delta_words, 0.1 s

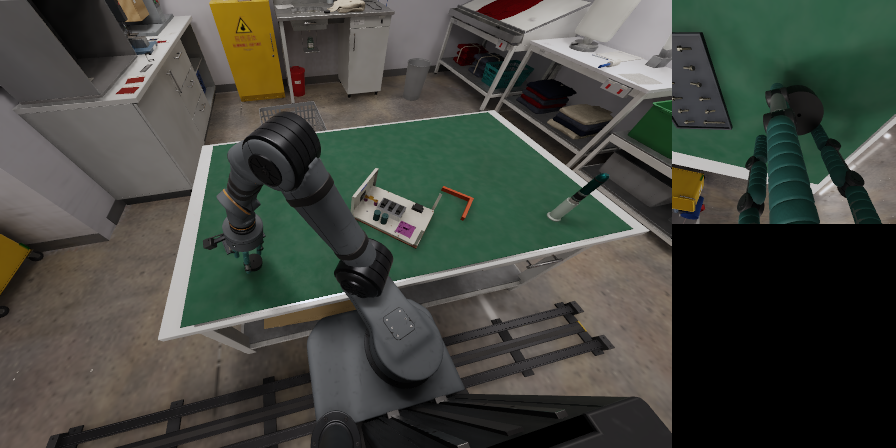R -293 665 352, -24 97 1, 93 23 -27, 64. Base. Camera 721, 0 80 60, 100 0 0

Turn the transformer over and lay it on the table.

R right 11 away 8 tipaway 1 ccw 2 tipleft 5 close 9 B500500500
